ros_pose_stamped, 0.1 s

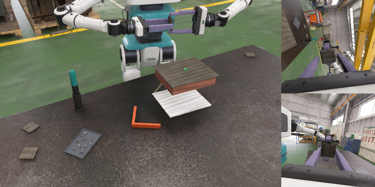R 401 -6 370, -1 100 0, 100 1 -2, 58. L 396 13 371, 0 -100 0, 0 0 100, 78. Base. Camera 1500 -374 802, -79 17 -59, 21 98 0
right_pose: {position: {x: 0.4009, y: -0.0058, z: 0.3701}, orientation: {x: -0.504, y: -0.496, z: -0.492, w: 0.508}}
right_gripper: {position: 0.0583}
left_pose: {position: {x: 0.3963, y: 0.0131, z: 0.3707}, orientation: {x: 0.708, y: 0.000, z: -0.003, w: 0.706}}
left_gripper: {position: 0.0783}
base: {forward: 0.0000, left: 0.0000, turn_left: 0.000}

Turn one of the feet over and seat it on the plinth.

right_pose: {position: {x: 0.4004, y: -0.0108, z: 0.3706}, orientation: {x: -0.503, y: -0.497, z: -0.492, w: 0.508}}
right_gripper: {position: 0.0487}
left_pose: {position: {x: 0.3970, y: 0.0188, z: 0.3702}, orientation: {x: 0.708, y: 0.000, z: -0.003, w: 0.706}}
